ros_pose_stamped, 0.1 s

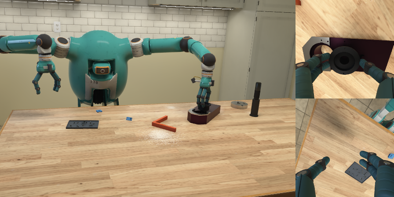R 450 -301 153, 0 0 -100, -52 85 0, 74, tips 0 -46 146, 12 45 147, -12 44 147. L 556 503 80, 2 -2 -100, -69 72 -3, 68, tips 0 43 140, 12 -42 144, -12 -43 144. Base. Camera 1914 -194 527, -92 26 -28, 26 97 4
right_pose: {position: {x: 0.4502, y: -0.3009, z: 0.1530}, orientation: {x: 0.272, y: -0.962, z: -0.002, w: 0.000}}
right_gripper: {position: 0.0740}
right_thumb: {thumb_x: 0.0000, thumb_y: -0.0464, thumb_z: 0.1456}
right_index: {index_x: 0.0115, index_y: 0.0449, index_z: 0.1470}
right_middle: {middle_x: -0.0115, middle_y: 0.0445, middle_z: 0.1468}
left_pose: {position: {x: 0.5564, y: 0.5028, z: 0.0802}, orientation: {x: -0.373, y: 0.928, z: -0.013, w: 0.007}}
left_gripper: {position: 0.0679}
left_thumb: {thumb_x: 0.0000, thumb_y: 0.0426, thumb_z: 0.1404}
left_index: {index_x: 0.0115, index_y: -0.0422, index_z: 0.1438}
left_middle: {middle_x: -0.0115, middle_y: -0.0426, middle_z: 0.1439}
base: {forward: 0.0000, left: 0.0000, turn_left: 0.000}

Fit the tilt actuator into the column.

right_pose: {position: {x: 0.4502, y: -0.3010, z: 0.1530}, orientation: {x: 0.272, y: -0.962, z: -0.002, w: 0.000}}
right_gripper: {position: 0.0745}
right_thumb: {thumb_x: 0.0000, thumb_y: -0.0461, thumb_z: 0.1456}
right_index: {index_x: 0.0115, index_y: 0.0452, index_z: 0.1470}
right_middle: {middle_x: -0.0115, middle_y: 0.0448, middle_z: 0.1469}
left_pose: {position: {x: 0.5564, y: 0.5019, z: 0.0762}, orientation: {x: -0.374, y: 0.927, z: -0.012, w: 0.008}}
left_gripper: {position: 0.0530}
left_thumb: {thumb_x: 0.0000, thumb_y: 0.0278, thumb_z: 0.1377}
left_index: {index_x: 0.0115, index_y: -0.0310, index_z: 0.1432}
left_middle: {middle_x: -0.0115, middle_y: -0.0312, middle_z: 0.1424}
base: {forward: 0.0000, left: 0.0001, turn_left: 0.000}
